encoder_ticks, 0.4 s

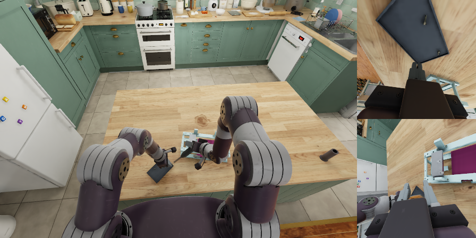R joints 4 32 50 104 -34 -56 41, 456 -113 212, 64 42 -64, 0 -83 -55, 35. L joints -15 54 60 50 61 22 47, 421 17 45, 0 -35 -94, 100 0 0, 2. Torso joints 843. Base. Camera 21 -7 955, 64 -6 -76, -9 -100 0
2095,2412,2619,3235,1656,1413,2514,35,1881,2660,2729,2611,2737,2302,2582,2,843,0,0,2048

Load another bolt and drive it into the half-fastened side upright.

2086,2425,2626,3225,1667,1402,2513,26,1881,2661,2728,2612,2736,2302,2583,0,843,0,0,2048
